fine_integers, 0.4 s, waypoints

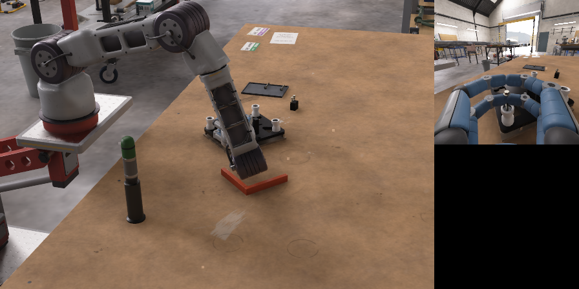R 745 116 102, -47 88 0, 88 47 0, 0, tips 18 -6 129, 18 5 129, -18 7 129, -18 -6 129. Base. Camera 1272 -1524 928, -29 84 -46, 95 31 -4
74461,11626,10184,-8403,-14008,-8386,0,1844,-617,12914,1842,516,12864,-1842,722,12905,-1842,-625,12926,0,0,0

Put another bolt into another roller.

74458,11627,9330,-8405,-14009,-8387,0,1844,-421,12822,1842,231,12671,-1842,324,12709,-1842,-228,12729,1,2,1
